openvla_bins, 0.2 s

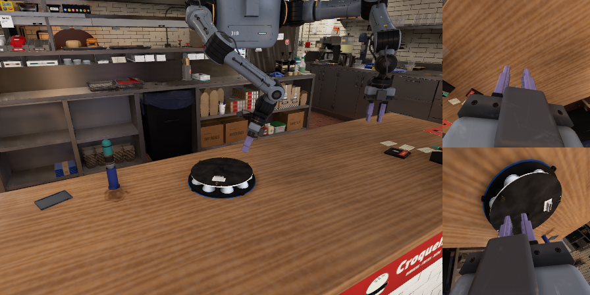R 108 6 1192, -38 91 18, -20 10 -97, 22. L 606 -115 1059, -2 95 32, -96 -11 27, 28. Base. Camera 597, 0 -92 -38

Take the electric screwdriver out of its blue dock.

128 128 128 128 128 128 59 128 128 128 128 128 128 76 135 110 110
